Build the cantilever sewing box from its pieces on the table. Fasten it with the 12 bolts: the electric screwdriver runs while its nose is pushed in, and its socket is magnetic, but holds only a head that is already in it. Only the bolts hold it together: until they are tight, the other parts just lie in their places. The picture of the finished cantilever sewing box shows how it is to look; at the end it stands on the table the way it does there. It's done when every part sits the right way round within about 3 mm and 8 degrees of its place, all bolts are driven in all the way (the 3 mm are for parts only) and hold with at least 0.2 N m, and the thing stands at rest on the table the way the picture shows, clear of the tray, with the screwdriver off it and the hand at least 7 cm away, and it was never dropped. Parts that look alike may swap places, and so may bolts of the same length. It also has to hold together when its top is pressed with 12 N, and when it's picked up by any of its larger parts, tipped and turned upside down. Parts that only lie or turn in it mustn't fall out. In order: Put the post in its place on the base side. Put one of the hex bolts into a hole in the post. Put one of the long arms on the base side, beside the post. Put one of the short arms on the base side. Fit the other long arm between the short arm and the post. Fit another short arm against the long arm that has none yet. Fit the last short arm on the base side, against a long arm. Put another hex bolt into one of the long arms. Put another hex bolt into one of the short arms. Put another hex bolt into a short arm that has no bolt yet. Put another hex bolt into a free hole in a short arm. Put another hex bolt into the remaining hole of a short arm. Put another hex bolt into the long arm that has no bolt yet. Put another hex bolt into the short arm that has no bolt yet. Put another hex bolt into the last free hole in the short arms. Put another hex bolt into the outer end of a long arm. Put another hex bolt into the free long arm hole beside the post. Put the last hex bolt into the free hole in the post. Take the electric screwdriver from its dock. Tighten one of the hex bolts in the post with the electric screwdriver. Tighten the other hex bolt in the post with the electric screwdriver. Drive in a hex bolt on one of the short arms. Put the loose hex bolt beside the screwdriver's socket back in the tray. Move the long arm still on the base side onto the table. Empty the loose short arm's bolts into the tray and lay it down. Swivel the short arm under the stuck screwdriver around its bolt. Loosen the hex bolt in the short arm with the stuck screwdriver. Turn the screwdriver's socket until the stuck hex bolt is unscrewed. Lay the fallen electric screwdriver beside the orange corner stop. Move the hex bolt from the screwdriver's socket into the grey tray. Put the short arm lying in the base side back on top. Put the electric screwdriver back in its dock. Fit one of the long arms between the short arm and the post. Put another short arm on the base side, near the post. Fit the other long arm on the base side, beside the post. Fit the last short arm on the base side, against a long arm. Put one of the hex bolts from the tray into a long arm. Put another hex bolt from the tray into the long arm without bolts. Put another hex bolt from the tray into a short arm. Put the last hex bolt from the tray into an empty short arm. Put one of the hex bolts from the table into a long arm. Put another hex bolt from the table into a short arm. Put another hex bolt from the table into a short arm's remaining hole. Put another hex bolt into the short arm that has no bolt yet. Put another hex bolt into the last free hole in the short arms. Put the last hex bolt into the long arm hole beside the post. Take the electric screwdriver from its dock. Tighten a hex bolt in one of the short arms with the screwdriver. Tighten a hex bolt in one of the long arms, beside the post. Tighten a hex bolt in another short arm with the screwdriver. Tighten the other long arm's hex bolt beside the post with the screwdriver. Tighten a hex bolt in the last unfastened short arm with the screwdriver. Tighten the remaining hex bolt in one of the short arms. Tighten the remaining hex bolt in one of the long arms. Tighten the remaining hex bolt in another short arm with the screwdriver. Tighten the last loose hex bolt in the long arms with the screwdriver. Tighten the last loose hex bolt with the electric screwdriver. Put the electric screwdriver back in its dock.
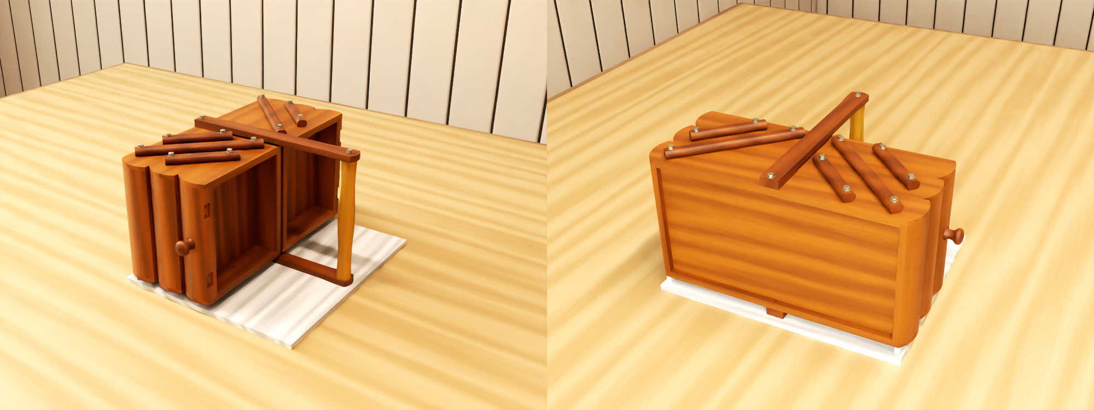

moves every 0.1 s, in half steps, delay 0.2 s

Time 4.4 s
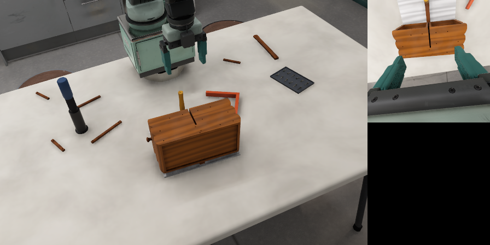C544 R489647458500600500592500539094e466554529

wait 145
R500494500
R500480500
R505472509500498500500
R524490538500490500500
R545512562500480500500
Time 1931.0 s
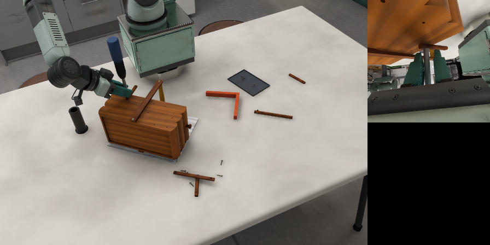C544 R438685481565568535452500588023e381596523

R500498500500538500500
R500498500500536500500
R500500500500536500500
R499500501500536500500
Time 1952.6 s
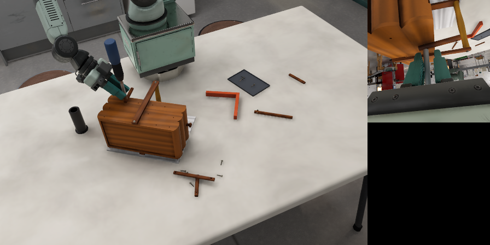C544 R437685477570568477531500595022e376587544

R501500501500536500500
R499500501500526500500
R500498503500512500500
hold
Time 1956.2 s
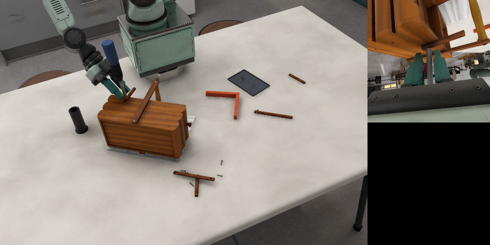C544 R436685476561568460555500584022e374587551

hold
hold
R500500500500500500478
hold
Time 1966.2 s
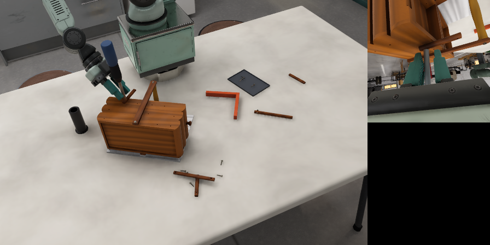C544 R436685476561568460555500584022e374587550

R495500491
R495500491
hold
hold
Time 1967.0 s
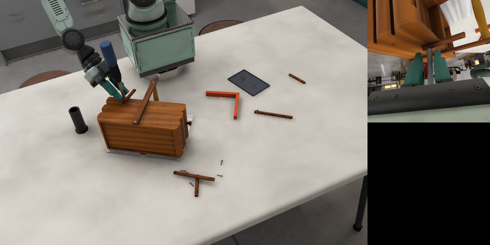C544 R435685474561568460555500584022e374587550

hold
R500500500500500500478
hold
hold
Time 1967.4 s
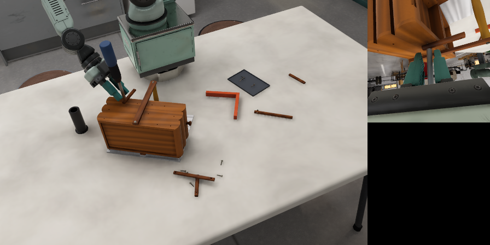C544 R435685474561568460555500584022e374587550

hold
hold
hold
R499500499497492500500
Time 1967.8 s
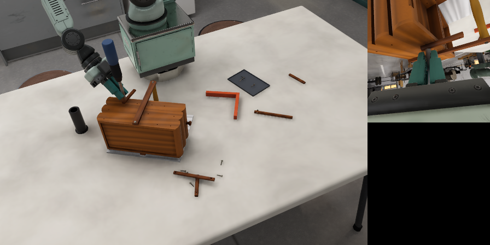C544 R436685475562568461555499584011e375587549

R500498500497476500500
R500500500497466503500
R501500499497464503500
R501500499496462501500
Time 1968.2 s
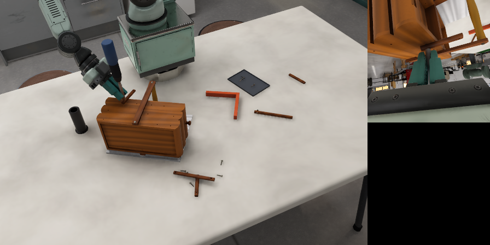C544 R435685475567568470542498591010e376587546

R503500500496460501500
R503500500497462500500
R504500499497462500500
R504500499496462501500
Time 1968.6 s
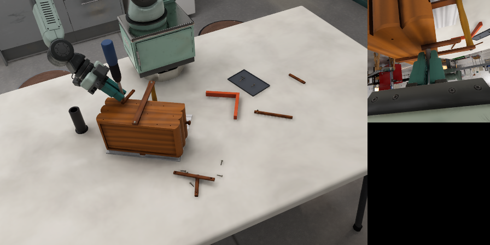C544 R435685475573568490515498599010e377589538

R503500500496462501500
R504500502497464500500
R503500500496464498500
R503500500496462498500
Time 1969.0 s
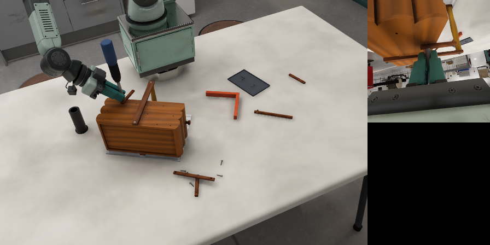C544 R435685475573568511486498599010e380593529

R504500499494462500500
R504500499494462500500
R504500499496462498500
R504500499497464497500
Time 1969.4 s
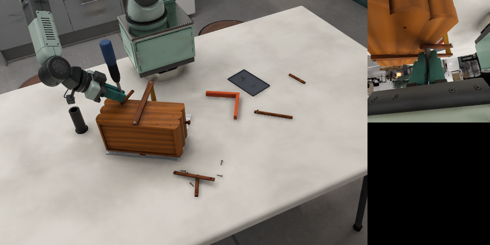C544 R435685475566568531459498591010e383596521

R504500499497462497500
R504500499496462498500
R504500499494462497500
R506500500497462497500
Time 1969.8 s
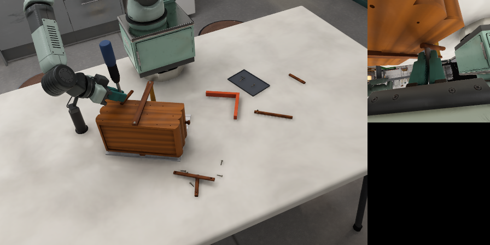C544 R435685475555568549435498576010e388600512

R506500500497464497500
R506500500496464496500
R507500499496464496500
R507500499497462497500
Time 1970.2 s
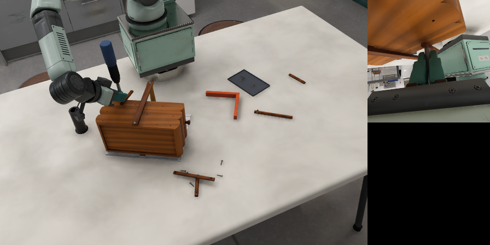C544 R435685475540567562416499555010e393603505

R508500500497462497500
R507500499497464497500
R506500500499464496500
R507500502497470494500
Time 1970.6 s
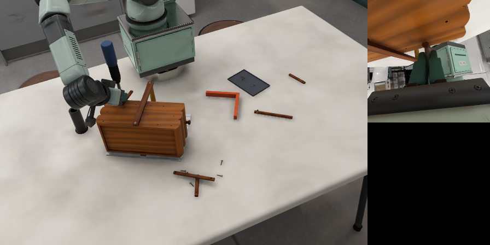C544 R435685475520568571404498529010e400604500

R507500502497484497500
R506500500497496497515
R506500500500500497512
hold
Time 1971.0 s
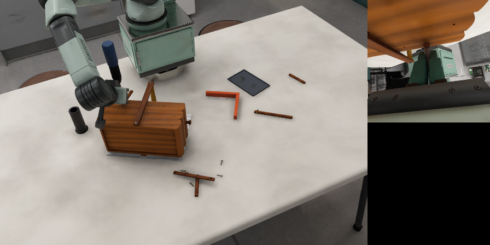C544 R435685475511568573401499515010e402604498

hold
hold
hold
hold
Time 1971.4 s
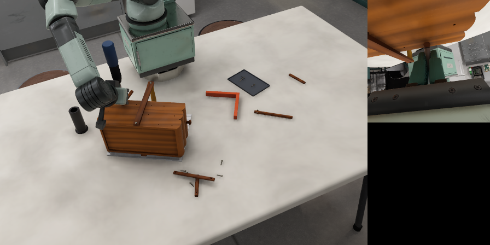C544 R435685475511567573401499515011e403605497

hold
R500500500499508499500
R500500500499522499500
R500500500500534500500
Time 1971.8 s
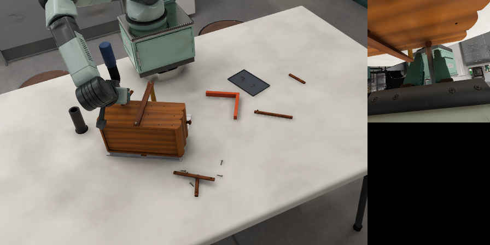C544 R436685475513568572402500518022e402604498

R500500500500536500500
R500500500500538500500
R500500500500538500500
R500500500500536500500
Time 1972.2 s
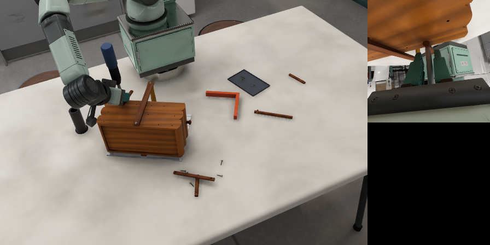C544 R436685475532568566410500543022e396603503

R500500500500536500500
R500500500500538500500
R499500499500538500500
R499500499500536500500
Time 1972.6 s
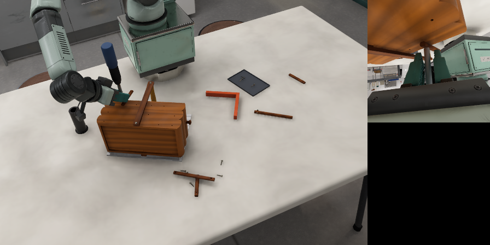C544 R436685475549568555426500567022e390601509

R500500500500538500500
R500500500500538500500
R500498500499536501500
R500500500499536499500
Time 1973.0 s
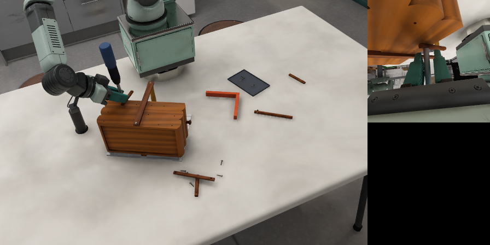C544 R436685475562568539448500585022e385598517

R500500500499536499500
R500500500500538500500
R500498500500536500500
R500500500500538500500
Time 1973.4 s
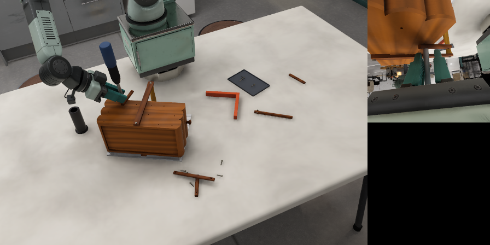C544 R436685474570568522469500595022e382595523

R500500500500536500500
R499500501500536500500
R499500501500536500500
R501500501500536500500
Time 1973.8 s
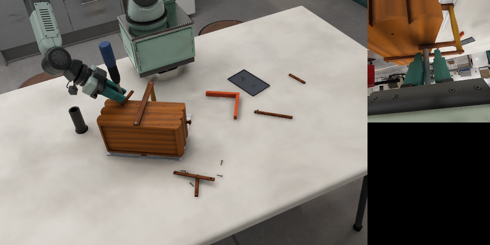C544 R436685474573568502498500600022e379591531

R501500501500536500500
R501500501500536500500
R501500501500536500500
R500500503500538500500
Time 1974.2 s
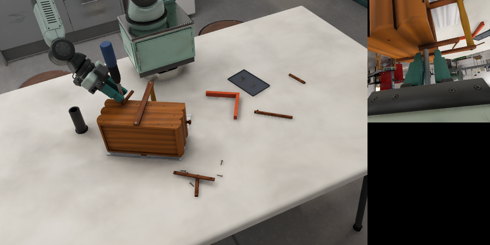C544 R436685474570568479529500596022e377588542

R500500503500538500500
R500498503500530500500
hold
hold
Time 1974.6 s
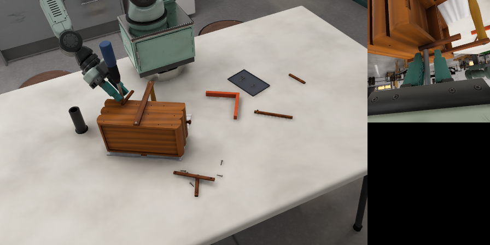C544 R435685474562568461554500584023e375587549

hold
hold
Re503496494
hold
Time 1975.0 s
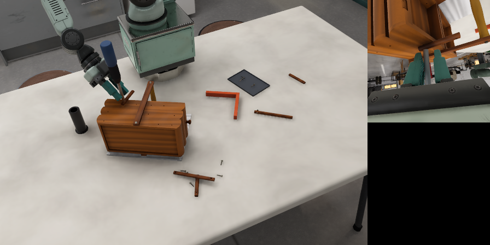C544 R435685475561568460555500584022e375587550

hold
hold
R501500499
hold
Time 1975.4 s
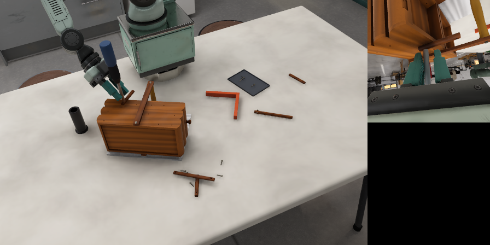C544 R435685475562568460554500584022e375586549

hold
hold
hold
hold
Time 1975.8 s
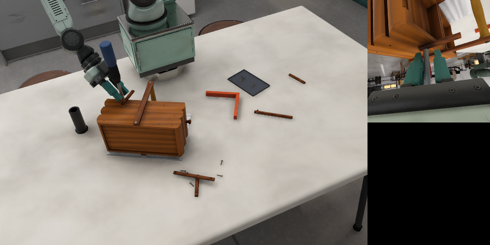C544 R435685474562568460554500584022e375586549

hold
hold
hold
hold
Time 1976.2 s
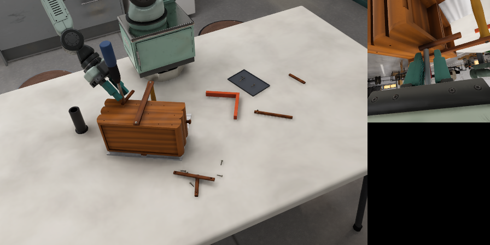C544 R435685474562568461554500584022e375586549

hold
hold
hold
hold
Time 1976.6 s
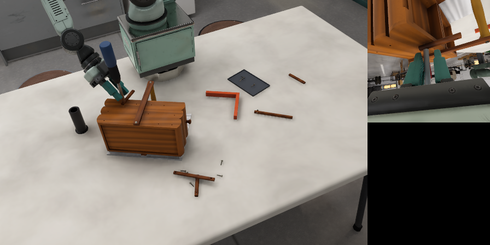C544 R435685474562568461554500584022e375586549

hold
hold
hold
hold
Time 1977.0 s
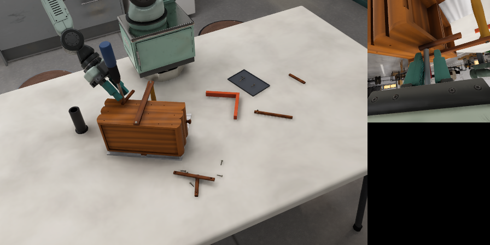C544 R435685474562568460554500584022e375586549

hold
hold
hold
R499500499
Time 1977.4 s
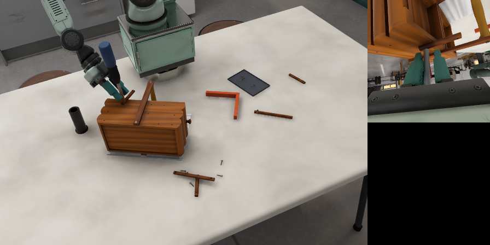C544 R435685474562568461554500584022e375586549

R495500491
R495500491
R499500496
hold
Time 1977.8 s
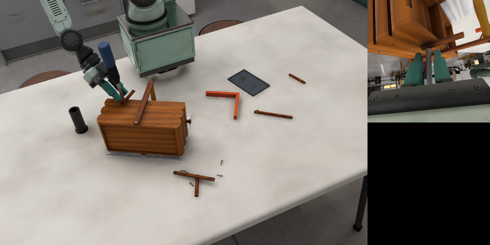C544 R435685473562568461554500584022e375586548

hold
hold
hold
hold
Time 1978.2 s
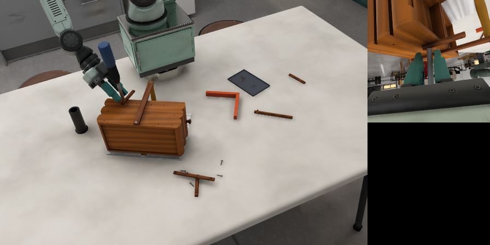C544 R435685473562568461554500584022e375586548

R500500500500500500478
hold
hold
hold
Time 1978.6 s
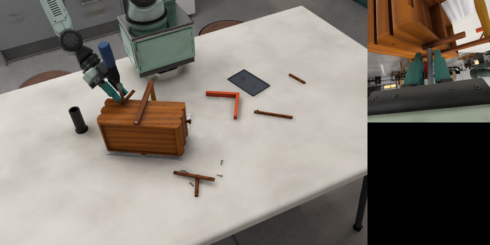C544 R435685473562568461554500584022e375586548

hold
hold
hold
R497500497
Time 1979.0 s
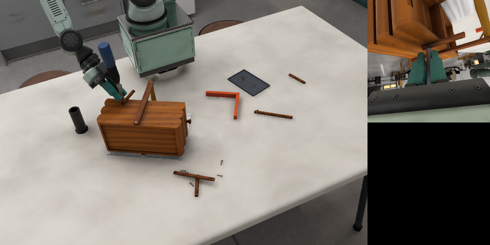C544 R435685473562568461554499584011e375586548

R499500499499498501500
R500500500496484501500
R500500500496470501500
R500500500499464501500
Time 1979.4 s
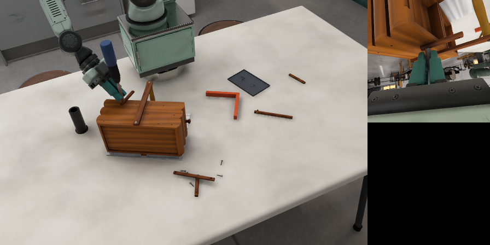C544 R435685473564568464550499586010e376586547

R503500500497462503500
R501500499496462501500
R501500499496464501500
R503500500496464501500
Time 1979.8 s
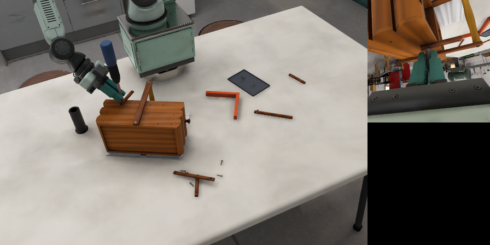C544 R434685473572568484524498597010e378588539

R504500499496464501500
R504500499494462500500
R504500499496462498500
R504500499496464498500
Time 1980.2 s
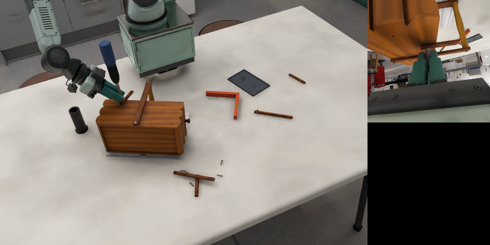C544 R434685473573568504496498600010e380591531

R503500500494462500500
R503500500494462500500
R503500500496464498500
R503500497496464498500
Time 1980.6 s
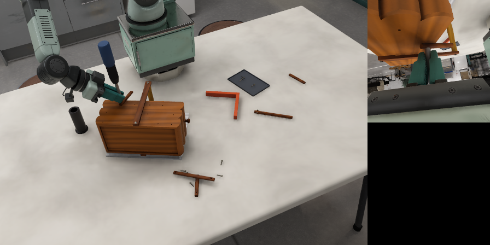C544 R434685473569568525468498595010e383595522

R504500499494462497500
R504500499494462497500
R504500499496464498500
R504502499496464498500
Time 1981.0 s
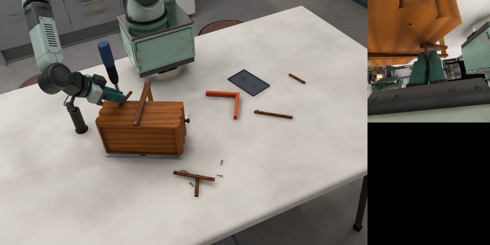C544 R434685473560567543443498582010e387599514

R504502499494464497500
R507502499494462497500
R507500499496462498500
R508500500497462497500
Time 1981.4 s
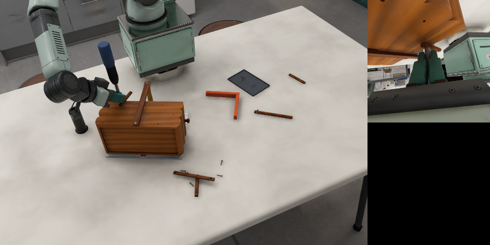C544 R434685473545568558422498563010e392602507

R507500499496464496500
R507500499497464497500
R507500499499464496500
R506500500497462497500
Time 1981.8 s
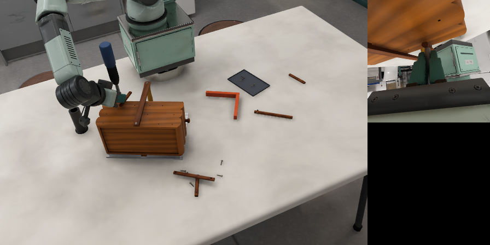C544 R434685473527568568408498539010e399604501

R506500500497464497500
R507500502499478496500
R506500500499494496515
R506500500499500496512
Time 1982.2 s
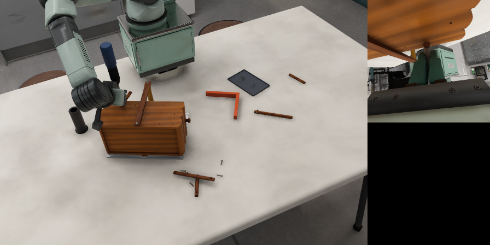C544 R434685473510568573401499515010e404604497

hold
R504500502499502499500
R501500501499504499500
R500500500500516500500
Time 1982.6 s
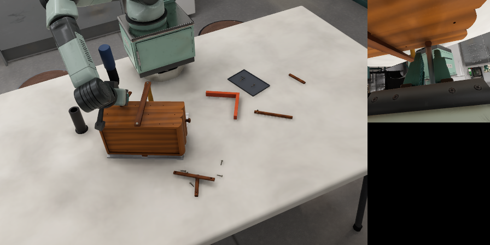C544 R435685473511568573401500515022e404604497

R500500500500530500500
R500502500500536500500
R500500500500538500500
R500500500500538500500
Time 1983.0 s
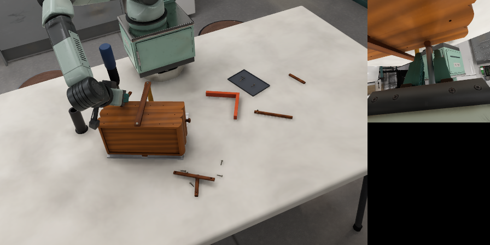C544 R435685473525568569406500533022e400604500

R500500500500538500500
R500500500500538500500
R499500499499536499500
R499500499500538500500
